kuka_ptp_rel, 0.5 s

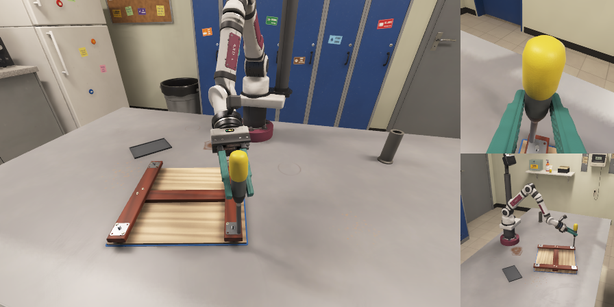R joints 2 39 112 125 42 12, 566 80 159, 78 38 -49, 44 -90 0, 29. Camera 867 158 434, -81 -26 -52, -29 96 -2

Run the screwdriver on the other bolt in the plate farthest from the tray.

PTP_REL {A1 0.00, A2 0.30, A3 -0.01, A4 0.20, A5 0.24, A6 -0.39}
GRIP(0.0)
